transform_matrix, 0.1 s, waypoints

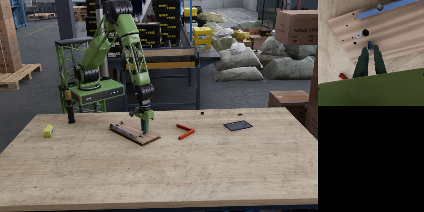R 790 5 35, 0 -3 -100, -99 -14 1, 15. Base. Camera 2207 -877 845, -76 53 -37, 58 81 -3
matrix: 0.140 -0.990 -0.002 0.790 -0.990 -0.140 -0.026 0.005 0.025 0.006 -1.000 0.035; gripper: 0.015
base: 0.000 0.000 0.000

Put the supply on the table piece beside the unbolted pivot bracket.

matrix: 0.146 -0.989 -0.004 0.790 -0.989 -0.146 -0.010 0.005 0.009 0.005 -1.000 0.077
